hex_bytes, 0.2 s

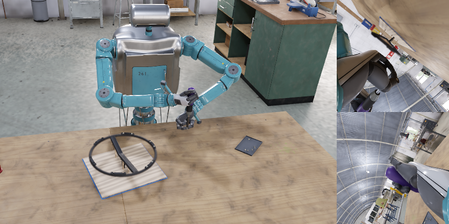R 195 764 1449, 89 -39 22, 24 -1 -97, 0, tips 67 95 78, 21 30 77, 5 28 63. L 144 962 1430, 24 -7 -97, 96 -12 24, 0, tips 19 -41 106, 19 -53 108, 7 -45 63. Base. Camera 1093, 3 52 85, 100 -5 0

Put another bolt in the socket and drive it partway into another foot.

856809812800800800FFF800800800800800800800800800800800800800800800FFF800800800800800800800800800800800800
